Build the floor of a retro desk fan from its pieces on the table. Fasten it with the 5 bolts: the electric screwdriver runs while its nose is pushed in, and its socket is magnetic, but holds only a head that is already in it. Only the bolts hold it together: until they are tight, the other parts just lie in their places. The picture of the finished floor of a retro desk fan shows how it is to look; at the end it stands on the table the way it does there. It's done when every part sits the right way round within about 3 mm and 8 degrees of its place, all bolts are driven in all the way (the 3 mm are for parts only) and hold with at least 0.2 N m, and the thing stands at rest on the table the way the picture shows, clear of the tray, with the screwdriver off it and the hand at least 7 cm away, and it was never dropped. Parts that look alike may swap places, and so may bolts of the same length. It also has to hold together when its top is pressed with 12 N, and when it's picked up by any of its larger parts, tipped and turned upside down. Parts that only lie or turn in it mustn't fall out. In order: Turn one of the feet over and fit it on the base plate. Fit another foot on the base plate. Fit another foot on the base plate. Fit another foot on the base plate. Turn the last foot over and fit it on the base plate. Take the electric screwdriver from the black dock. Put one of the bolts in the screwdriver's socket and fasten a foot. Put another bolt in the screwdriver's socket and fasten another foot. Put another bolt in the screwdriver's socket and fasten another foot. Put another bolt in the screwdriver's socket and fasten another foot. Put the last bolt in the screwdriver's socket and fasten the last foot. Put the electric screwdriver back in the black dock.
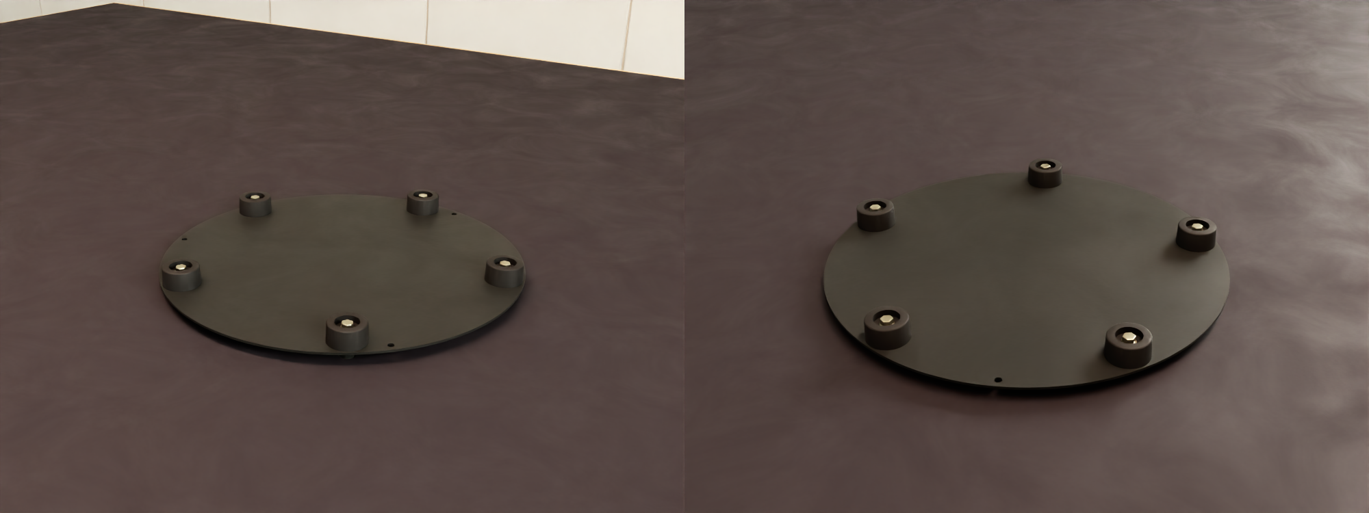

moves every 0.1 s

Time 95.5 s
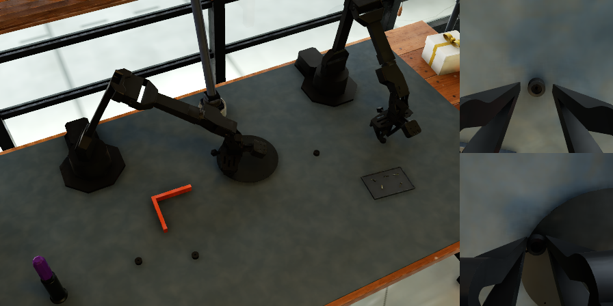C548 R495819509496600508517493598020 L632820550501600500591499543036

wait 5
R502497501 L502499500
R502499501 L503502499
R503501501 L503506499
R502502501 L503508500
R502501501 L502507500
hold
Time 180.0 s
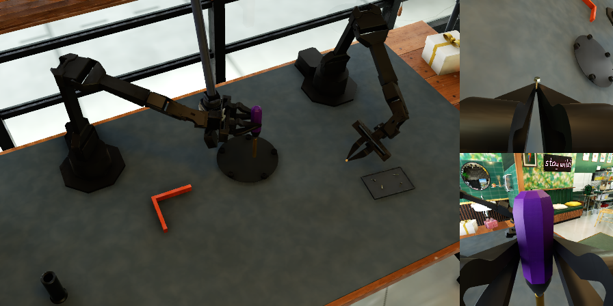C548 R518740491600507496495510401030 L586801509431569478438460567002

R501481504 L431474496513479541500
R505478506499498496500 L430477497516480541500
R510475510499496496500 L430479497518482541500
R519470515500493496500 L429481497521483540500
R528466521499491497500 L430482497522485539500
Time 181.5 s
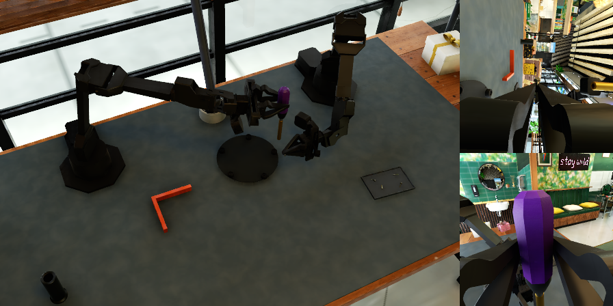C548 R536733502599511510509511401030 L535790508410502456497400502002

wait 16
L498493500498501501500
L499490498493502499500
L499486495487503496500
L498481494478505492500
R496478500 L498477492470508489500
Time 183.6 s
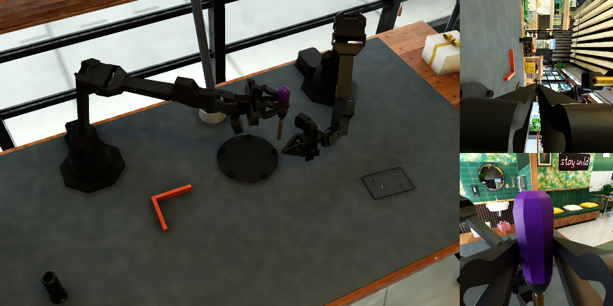C548 R536733502599511510509511401030 L535789508409502459493401512002

R492476498499500495500 L497475493463510487500
R487475495499501494500 L497476492458512485500
R484480489 L497479492455513484500
R481485484500502493500 L497483492454514484500
R481489482500503492500 L497488491454515485500
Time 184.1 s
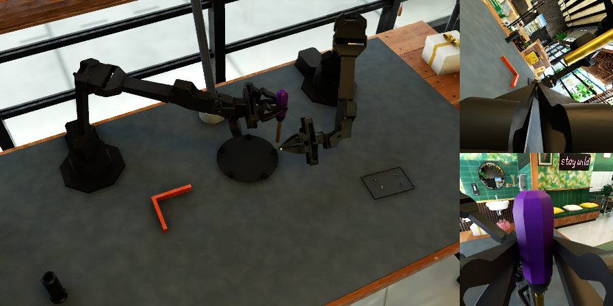C548 R535735500599510510509509401030 L532784506403503474481425563002

R484494484 L496493491454516485500
R491501492502502495500 L493498492454517486500
R496504500 L492502493455518487500
R499501505502501497500 L492505493458518488500
R501499507 L492505494464516490500
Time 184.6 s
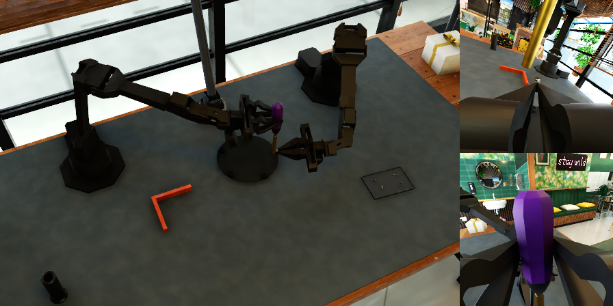C548 R532741495599508507506509401030 L530786504401510491488473596002

R501496509 L492503495472513493500
R500493508 L493499496480510496500
hold
L496493498
hold
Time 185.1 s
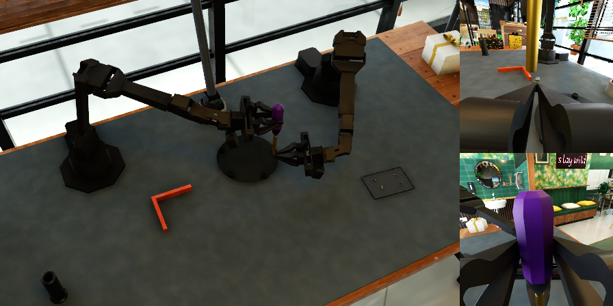C548 R533744497599508506506510401030 L529790503402518501501503600002

hold
L496490499496501501500
hold
hold
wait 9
R499489504
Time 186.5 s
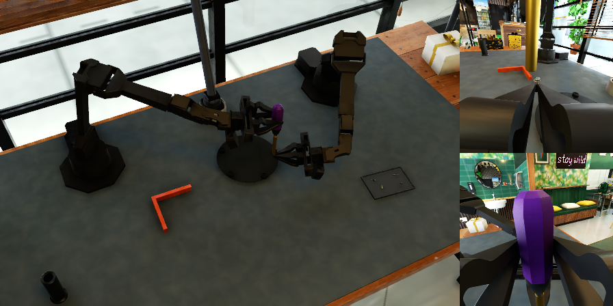C548 R533744497599508506506510401030 L529790503402518501502504600002

R500490505
R500491506
R501491508
R501491508
R501491507
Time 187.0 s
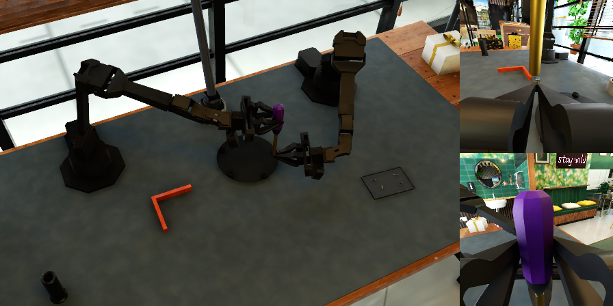C548 R534745498599508506506510401030 L529790503402518501502504600002

R500491506
hold
R499491503
R499492503
R499493503
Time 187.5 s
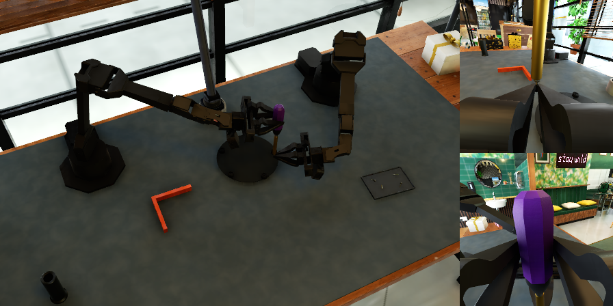C548 R534746498599508506505510401030 L529790503402518501502504600002

R499492503
R499493503
R499495503
R499496503
R499497502
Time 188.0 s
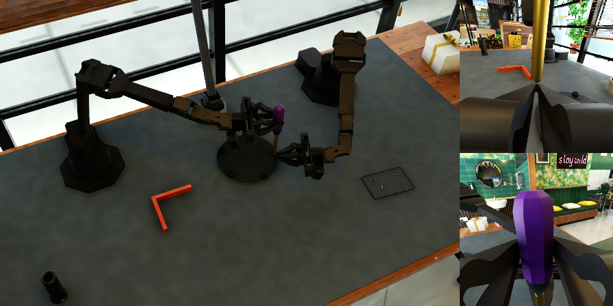C548 R534746498600507506506510401030 L529791503402518501502504600002

hold
hold
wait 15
R498487502500499497500
R496473504499499495500
R495463505499499493500
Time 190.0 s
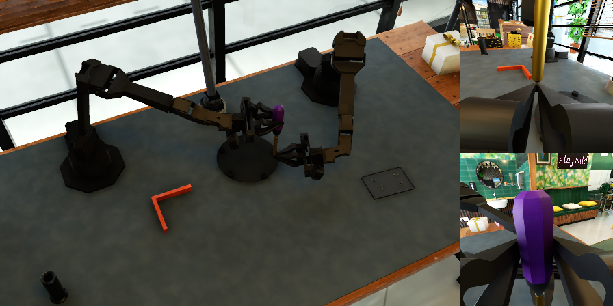C548 R534746499600507507506510401030 L529791503402518502502503600002

R494458504
R493453501499500493500
R491449496498501493500 L497487498
R489452493498502493500
R488460490498503494500
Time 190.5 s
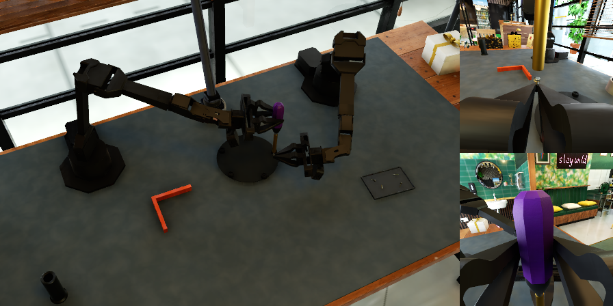C548 R534744499599507507506511401030 L529791503402518501502503600002

R491473492499504495500
R496486497500503497500
R499493503
R500493507
R501493508
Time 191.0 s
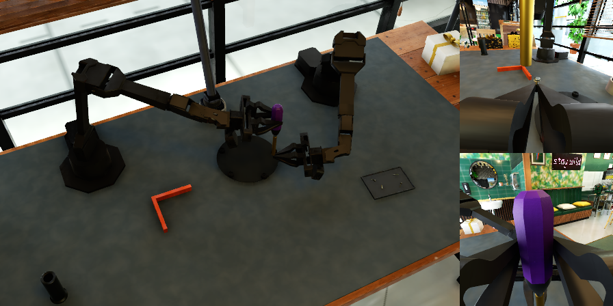C548 R533743496600507503502510400030 L529791503402518501502503600002

hold
R499490504500499498500
hold
hold
hold
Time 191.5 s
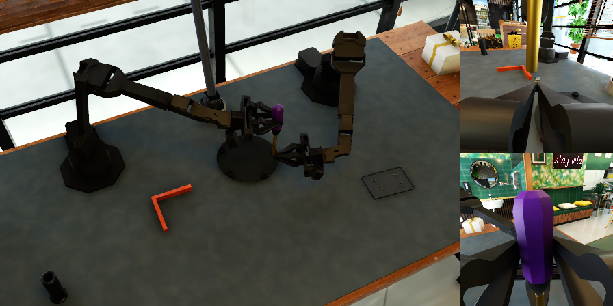C548 R533745497600508503502510401030 L529791503402518501502503600002

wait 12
R499487503
R499488504
R500489505
R500490506
R500490508
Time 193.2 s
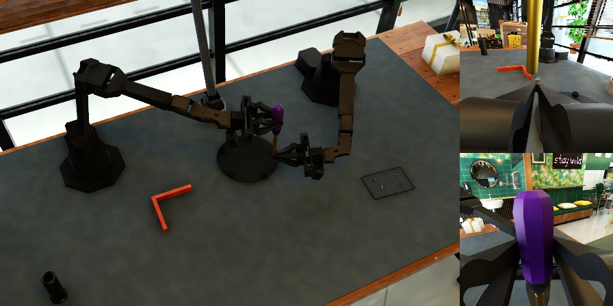C548 R533745497600508503502510401030 L529791503402518501502504600002

R500491508
R500491507
R500491505
R500491504
R499492503
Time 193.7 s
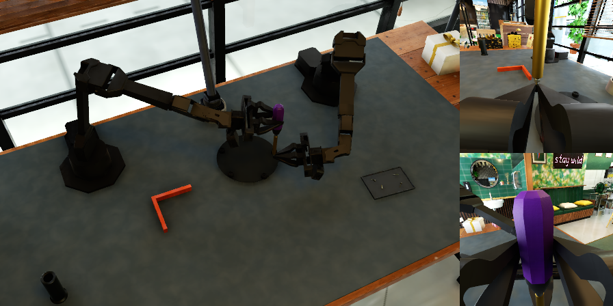C548 R534746498600508503502510401030 L529791503402518501502504600002

R499492503
R499492503
R499492503
R499494503
R499495502
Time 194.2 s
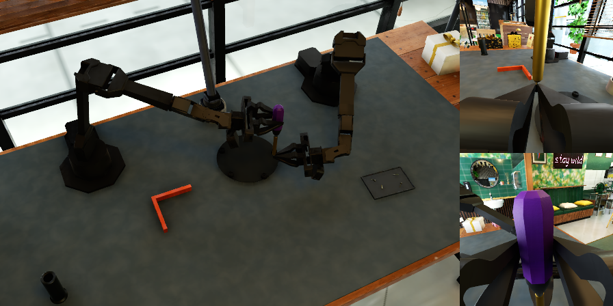C548 R534746498600507503502510401030 L529791503402518501502504600002

R499496502
R499497502
hold
hold
hold
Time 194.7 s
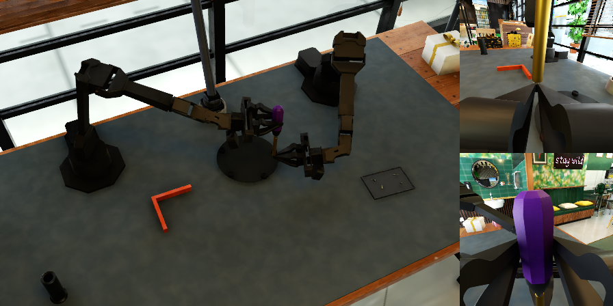C548 R534747498600507503502510400030 L529791503402519502502504600002

hold
hold
hold
hold
hold
hold
hold
hold
R499494502
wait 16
L497486498497500502514
R499493502
R499490502
R499486503499500497500 L499487498
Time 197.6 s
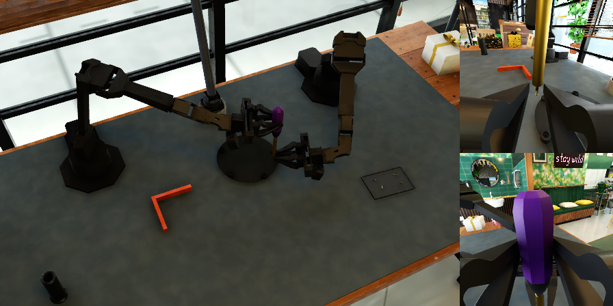C548 R534748498600508503502510401030 L529791503402518501502503600016

R499484503 L502488498497500501500
R499483503 L508486498497500500500
R499482504500499496500 L515483500
R499483507500498496500 L528480498500498497500
R500484511500497495500 L542477496503496493500
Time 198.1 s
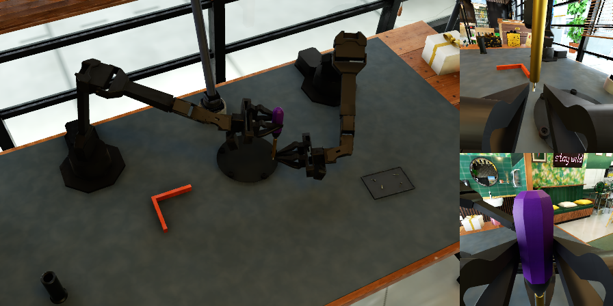C548 R534748498600508502502509400030 L531791503402519502503502600016

R501488518500495495500 L556479495508493486500
R503494526500494495500 L567485495513490479500
R504502533500493496500 L574491495518485473500
R505508538501492497500 L577494494520481469503
R506510541501492497500 L578496494520478466500
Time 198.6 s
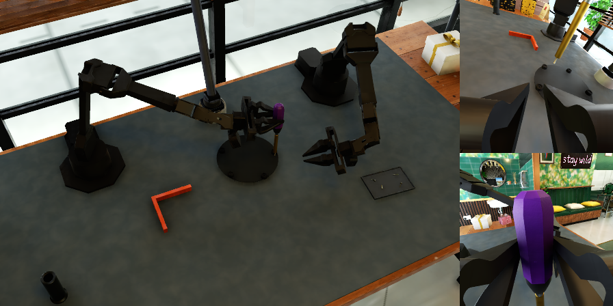C548 R535751506599506508508509401030 L556793502411546498485477596017

R506512541501492497500 L578497493520475465497
R507513540501493496500 L578499493518473466500
R506514539501494496500 L577500492517471466500
R506515537501494496500 L576506492516469467500
R505515534501495497500 L575513493516468467500
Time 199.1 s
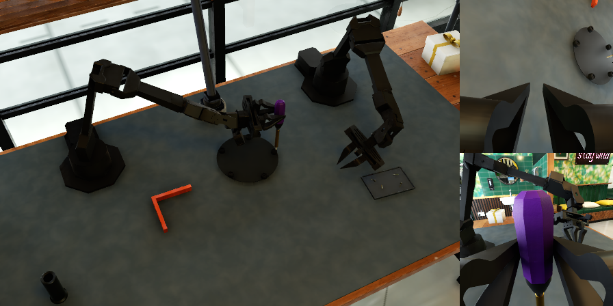C548 R538762520598506517516509402030 L585801501444583494439464571014

R504514528501496497500 L574517493514468467500
R503512521 L574519493512468468500
R502508514 L570521492510469470500
R500504509 L564520492507472472500
R499500506 L552521493504478477500
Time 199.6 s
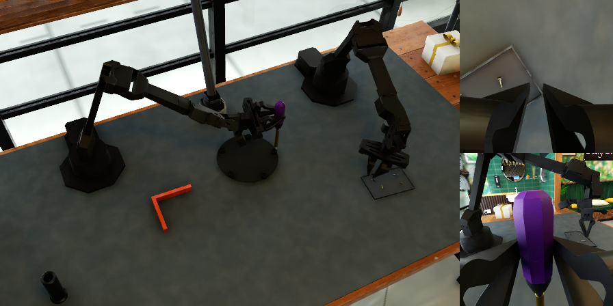C548 R540771528598506520519509402030 L611811500486599497405487530014

R499497505500500496500 L539522496503484483500
R499494505 L525519498501490489500
R499492505 L515513498
L509507498
hold
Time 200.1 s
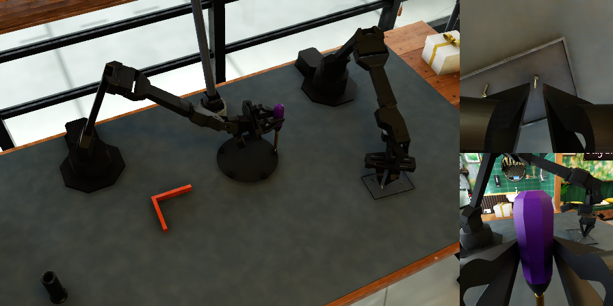C548 R540775528598506519519509402030 L620820499501600500401501516014

R500487504
hold
hold
hold
hold
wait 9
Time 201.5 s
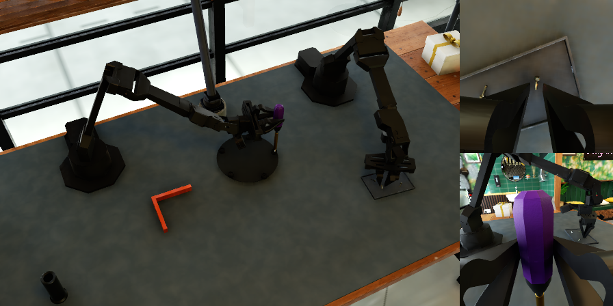C548 R539775528598506519519509402030 L620821499502600500401502516014

hold
hold
hold
hold
hold
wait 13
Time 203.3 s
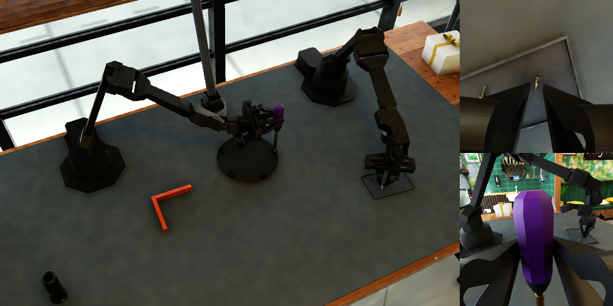C548 R539775528598506519519509402030 L620821500502600500401502516014

hold
hold
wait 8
L503495498
R500487505 L501494495
R499488505 L500493492
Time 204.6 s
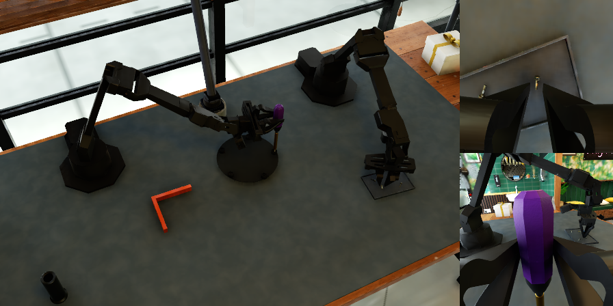C548 R539775528598506519519509402030 L620821500502600500401501516014

R499489506 L500494490
R499490506 L500494489
R499490506 L499496491
R499491505 L499496492498500499486
R499490505
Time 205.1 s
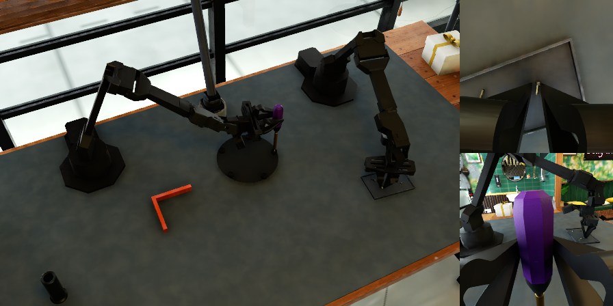C548 R539776529598505519519509402030 L620823499502600502401501515006

R498490505
R498489505
R498489505
hold
R499487504
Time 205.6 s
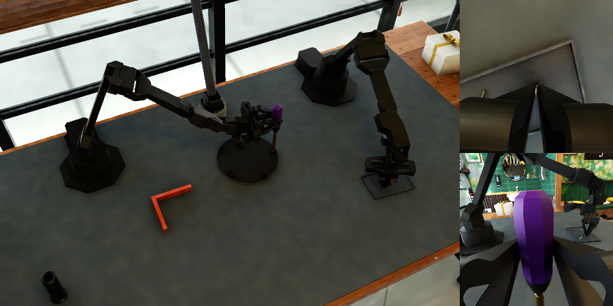C548 R539777529598506519519509402030 L621823499502600501401502515002

hold
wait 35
R500485504
hold
R500487504
R500488504
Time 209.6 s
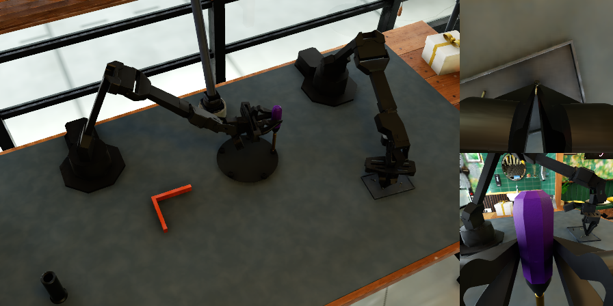C548 R538778530598506519519509402030 L621823499502600501401502515002

R500490504
R500491503
R500491503
hold
hold
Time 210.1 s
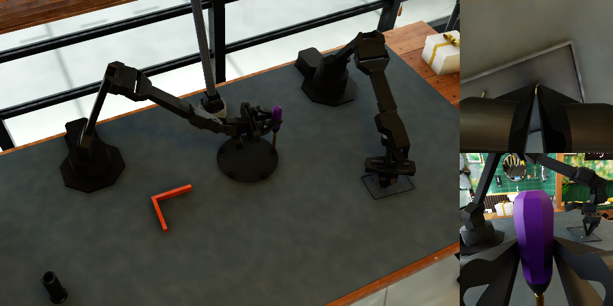C548 R538778530598505520519509402030 L621823499502600501401502515002

R500490502
hold
hold
hold
hold
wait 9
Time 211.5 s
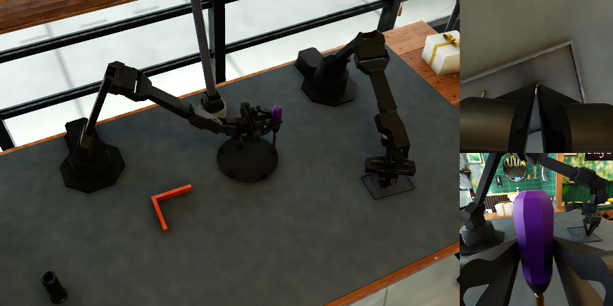C548 R538778530598505520519509402030 L620823498502600501401502515002

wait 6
L498491494
R500492502500500498500 L498482493496501499500
R500495502 L498471492495502499500
R499501502499500500500 L492462492495506500500
R499506503499499501500 L484455493495511502500
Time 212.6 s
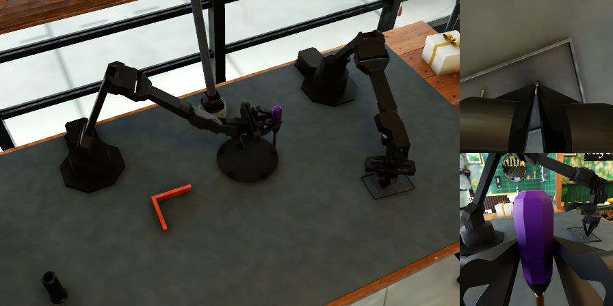C548 R538778530598504519519509402030 L620822499502600502401501517002

R498511503499499503500 L469455496495519505500
R498514502 L453461501496526508500
R498513501 L439466505497535511500
R498513501 L428472509497541513500
R498512501499500503500 L423475510496544515500
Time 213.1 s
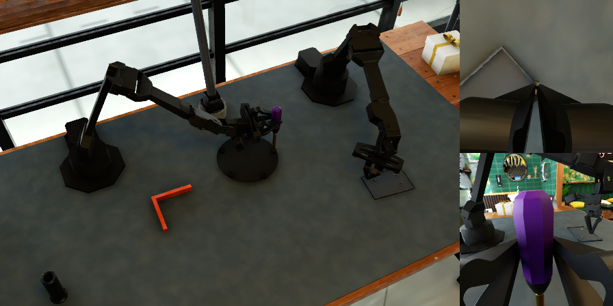C548 R538779530598505520519508402030 L604813501491599504415490552002

L422477510495545516500
L422483512495545518500
L423489513495545518500
L424489512493544519500
R498512501 L424488509492544520500
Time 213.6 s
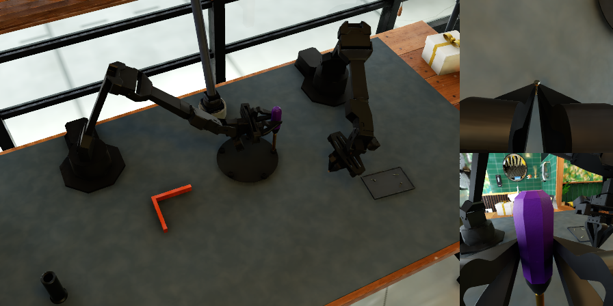C548 R538779530598505520519508402030 L575811506472595512466478592002

L425491509491544521500
R497512502 L426494510491543521500
L426496510490542522500
L427498510489540522500
R498512501 L432502510489536521500
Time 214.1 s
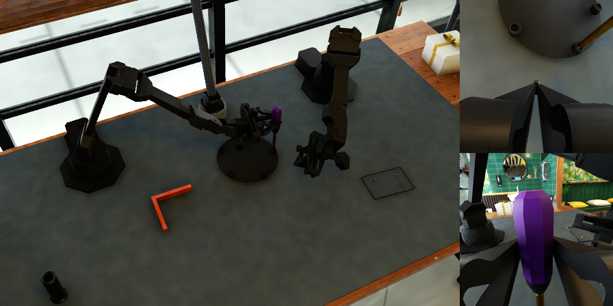C548 R538779530598505520519508402030 L547812512457587525530487595002

L439505509490530518500
R498513501 L452510510493521514500
L465515510496513509500
L477515508498507505500
L487515506
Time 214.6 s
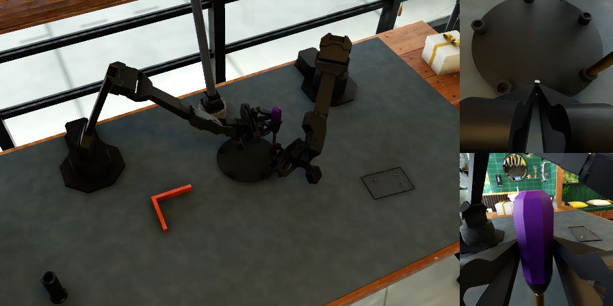C548 R538780530598505520519508402030 L530818517451581533557501582002

L493512505
L496508503
L497504502499501500500
L498505502500501499500
hold
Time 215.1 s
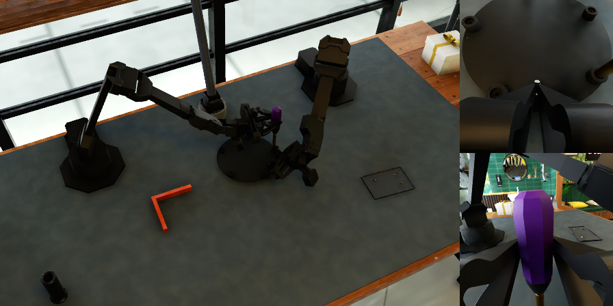C548 R538780530598505520519508402030 L529822518450580534558502581002

R497513501
hold
hold
hold
R498513501
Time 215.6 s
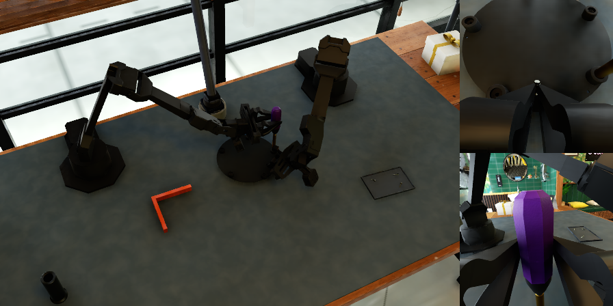C548 R538780530598505520519508402030 L529822518450580534558502581002

hold
hold
hold
hold
hold
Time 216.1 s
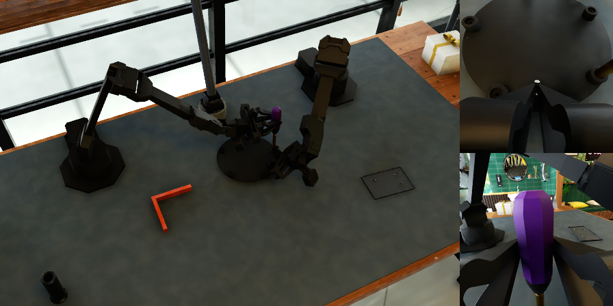C548 R538780530598505520519508402030 L529822518450580534558502581002

R498513501
hold
hold
hold
hold
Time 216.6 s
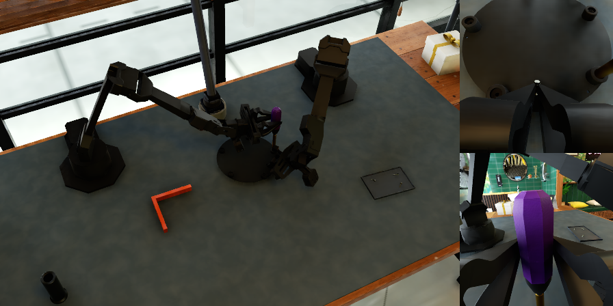C548 R538780530598505520519508402030 L529822518450580534558502581002

hold
hold
hold
hold
hold
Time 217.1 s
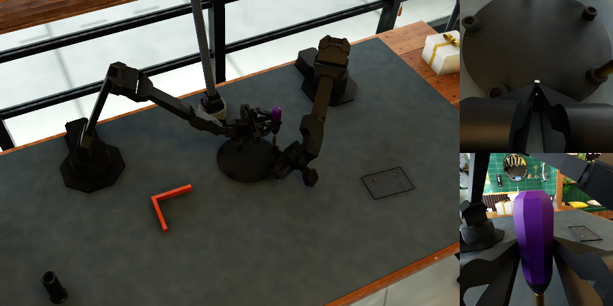C548 R538780530598505520519508402030 L529822518450580534558502581002

hold
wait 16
R498511501
R498504502500500502500
R498494502500500500500
R500478503500499496500
